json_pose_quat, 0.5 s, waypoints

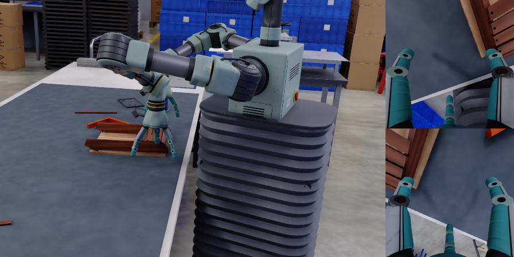R 521 -203 61, 0 0 -100, 40 -92 0, 142, tips 0 -83 147, 71 41 147, -71 41 147. L 358 149 62, 0 0 -100, 40 -92 0, 142, tips 0 82 147, 71 -41 147, -71 -41 147. Base. Camera -326 1429 652, 37 -87 -33, -91 -41 5
{"right": {"position": [0.521, -0.203, 0.061], "rotation": [0.000, 0.979, 0.205, 0.002], "gripper": 0.142, "thumb": [0.000, -0.083, 0.147], "index": [0.071, 0.041, 0.147], "middle": [-0.071, 0.041, 0.147]}, "left": {"position": [0.358, 0.149, 0.062], "rotation": [0.001, 0.979, 0.203, 0.001], "gripper": 0.142, "thumb": [0.000, 0.082, 0.147], "index": [0.071, -0.041, 0.147], "middle": [-0.071, -0.041, 0.147]}, "base": [0.000, 0.000, 0.000]}

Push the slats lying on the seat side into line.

{"right": {"position": [0.511, -0.205, 0.061], "rotation": [0.000, 0.979, 0.204, 0.002], "thumb": [0.000, -0.082, 0.147]}, "left": {"position": [0.357, 0.145, 0.062], "rotation": [-0.003, 0.978, 0.208, -0.003], "thumb": [0.000, 0.083, 0.147]}, "base": [0.000, 0.000, -0.001]}
